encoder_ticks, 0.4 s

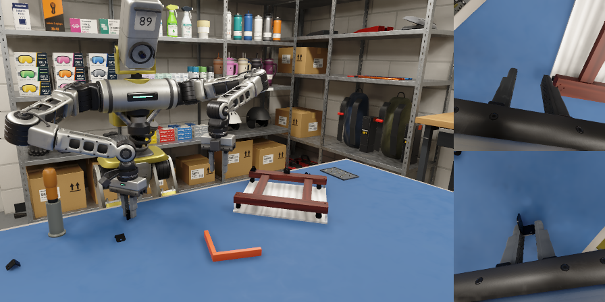R joints 78 41 -103 114 -108 75 128, 367 -139 18, 0 0 -100, -79 -61 0, 18. L joints 107 43 -114 113 96 -76 20, 397 173 130, -2 4 -100, 72 69 1, 37. Torso joints 368. Base. Camera 1395 -386 507, -83 49 -26, 51 86 1
2932,2514,878,3340,825,2905,3510,18,3260,2536,745,3335,3145,1185,2281,37,368,0,0,2048

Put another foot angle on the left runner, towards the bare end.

2967,2541,917,3384,849,2907,3471,15,3304,2474,810,3319,3225,1136,2379,37,368,0,0,2048
